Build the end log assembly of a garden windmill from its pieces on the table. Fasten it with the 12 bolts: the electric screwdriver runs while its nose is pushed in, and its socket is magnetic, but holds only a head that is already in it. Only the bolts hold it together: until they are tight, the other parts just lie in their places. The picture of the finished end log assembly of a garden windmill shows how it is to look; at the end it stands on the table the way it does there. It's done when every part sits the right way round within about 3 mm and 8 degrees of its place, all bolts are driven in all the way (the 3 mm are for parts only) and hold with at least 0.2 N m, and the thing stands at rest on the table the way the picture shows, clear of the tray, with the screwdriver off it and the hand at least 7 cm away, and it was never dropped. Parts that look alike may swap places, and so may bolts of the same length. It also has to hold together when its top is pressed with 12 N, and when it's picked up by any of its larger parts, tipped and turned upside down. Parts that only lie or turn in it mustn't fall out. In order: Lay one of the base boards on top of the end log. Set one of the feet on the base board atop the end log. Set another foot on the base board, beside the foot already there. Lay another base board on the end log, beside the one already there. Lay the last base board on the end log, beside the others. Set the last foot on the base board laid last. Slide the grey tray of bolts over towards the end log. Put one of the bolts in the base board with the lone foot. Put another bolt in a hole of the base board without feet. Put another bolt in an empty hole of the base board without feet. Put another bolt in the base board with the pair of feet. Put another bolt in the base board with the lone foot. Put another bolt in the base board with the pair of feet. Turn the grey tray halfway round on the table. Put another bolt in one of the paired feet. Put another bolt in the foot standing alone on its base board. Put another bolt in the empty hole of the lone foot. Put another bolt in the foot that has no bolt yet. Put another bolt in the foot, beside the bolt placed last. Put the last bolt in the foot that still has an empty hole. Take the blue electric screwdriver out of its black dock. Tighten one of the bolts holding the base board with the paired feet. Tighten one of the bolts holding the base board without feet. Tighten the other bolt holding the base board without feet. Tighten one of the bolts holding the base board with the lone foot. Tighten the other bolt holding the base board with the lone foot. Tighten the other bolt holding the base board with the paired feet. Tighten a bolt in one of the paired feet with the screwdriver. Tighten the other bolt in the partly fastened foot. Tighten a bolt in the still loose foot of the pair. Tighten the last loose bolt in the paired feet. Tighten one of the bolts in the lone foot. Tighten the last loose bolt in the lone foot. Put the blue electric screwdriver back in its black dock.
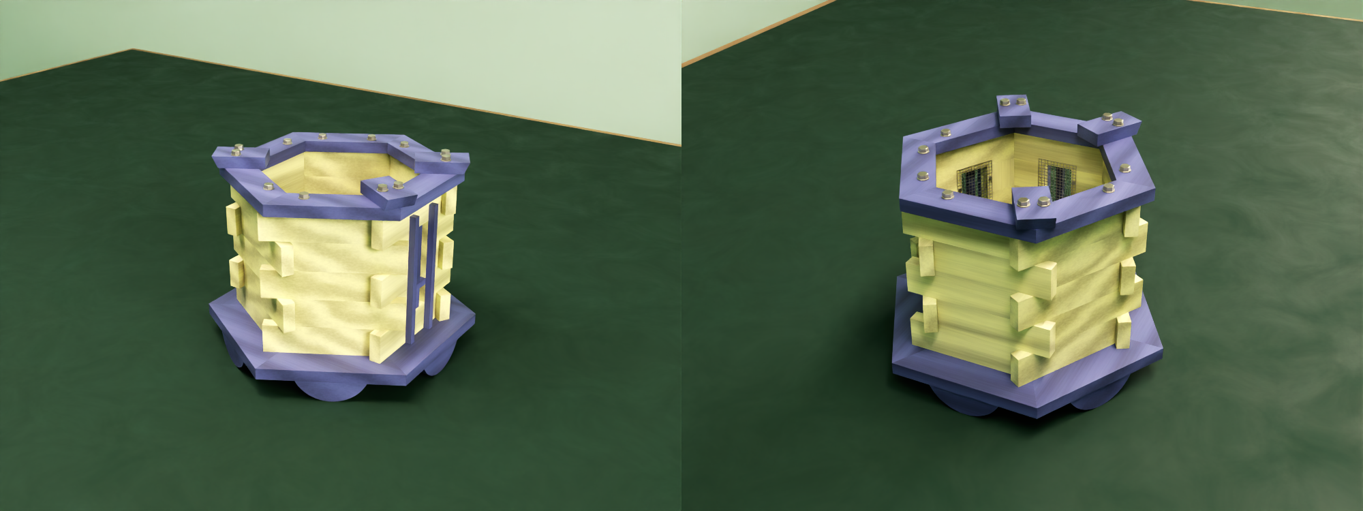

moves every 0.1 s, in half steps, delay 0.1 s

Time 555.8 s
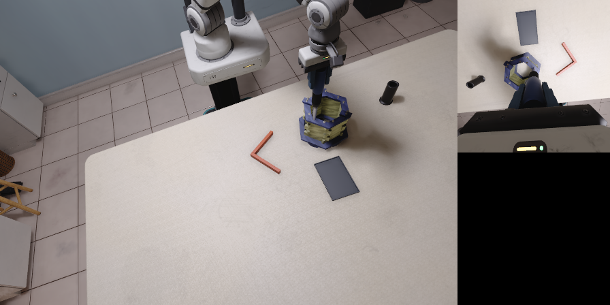C558 R542660396501600497403501476034e483565460

R497492492504500497500
R496494491504500497500
R495500488506500496500
R495500484509502496500
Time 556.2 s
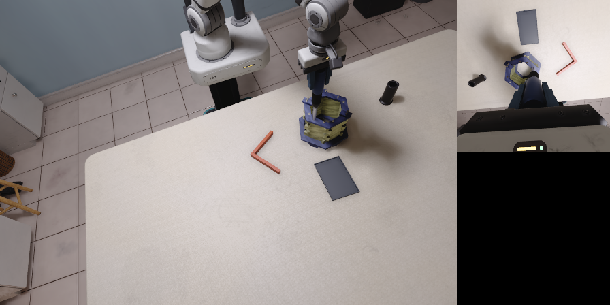C558 R541659394503600501403503475034e482566458

R494500481509502496500
R492500480512500495500
R491502478512500495500
R490502475514500494500
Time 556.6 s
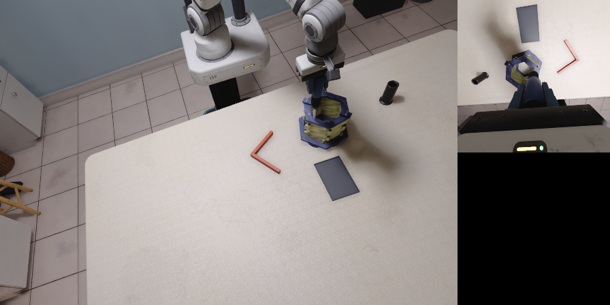C558 R540660390506599510403509476034e483569452

R490504475514500494500
R491504478514500494500
R492506480514500494500
R492506480514500494500
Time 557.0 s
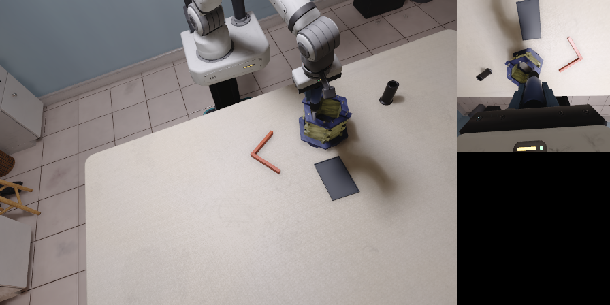C558 R538661385511597522404515478034e483573445

R492506480513500493500
R493506483512500495500
R494504486511500497500
R496504487509500496500
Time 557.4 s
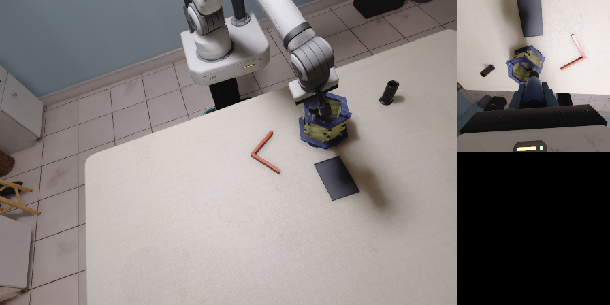C558 R536662381514594532404521479034e483578438

R496500491507500495500
R498494495
R501486503
R503476511497500501500
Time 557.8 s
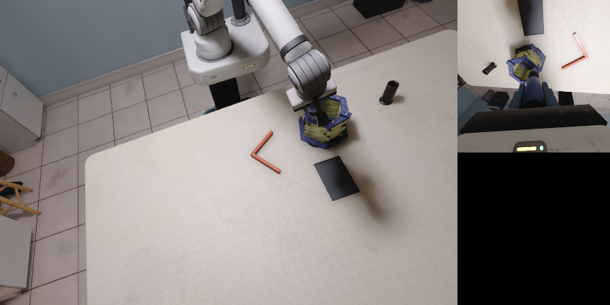C558 R536662379516592536405524480034e483579436

R508470515491500504500
R512466520486500506500
R518470523483500507500
R527478525480500508500
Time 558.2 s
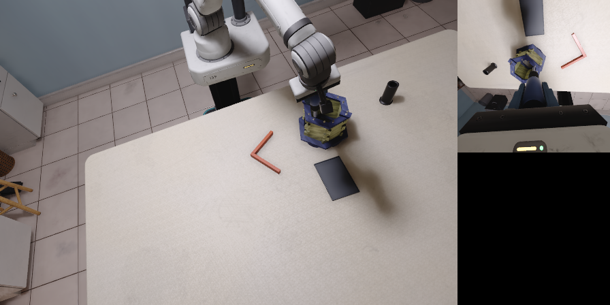C558 R538656382513595528404520479034e483574443

R534486526476500508500
R537490528472500510500
R534494526474500511500
R531500523478500509500
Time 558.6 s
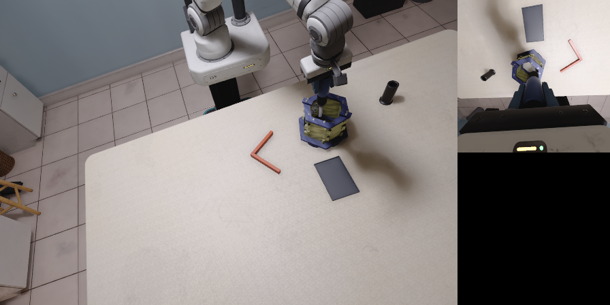C558 R545654388506599510403508476034e485569453

R523506516481500506500
R515508510487502504500
R509506505492502503500
hold
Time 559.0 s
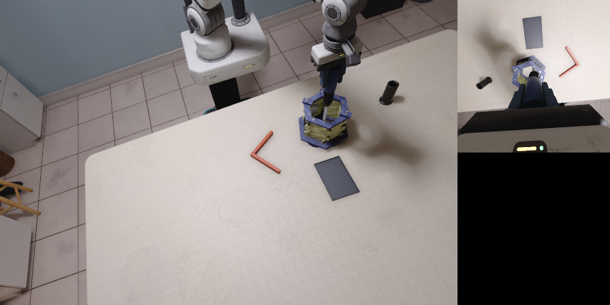C558 R550656391501600497403501476034e487568457

hold
hold
hold
hold
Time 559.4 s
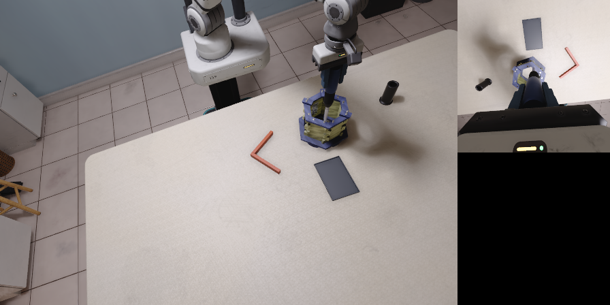C558 R550656391501600496403500476034e487568457

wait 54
R498500499
R496502498
R498504499
R499502502
R499502502
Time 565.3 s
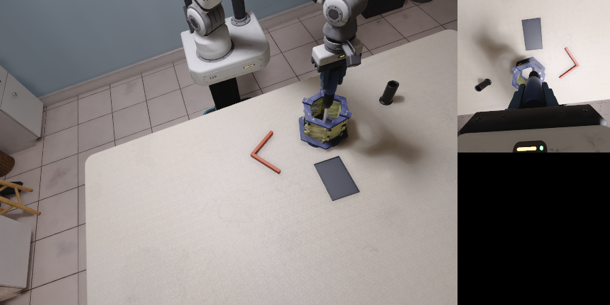C558 R550657391501600497403500476034e487568457

R500502500
R500504500
R500506500
hold
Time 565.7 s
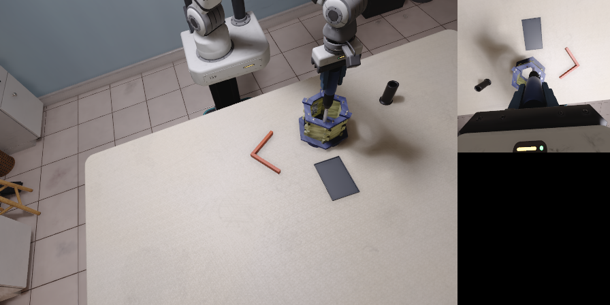C558 R550657391501600496403500476034e487568457

R500506500
hold
R500508500
hold
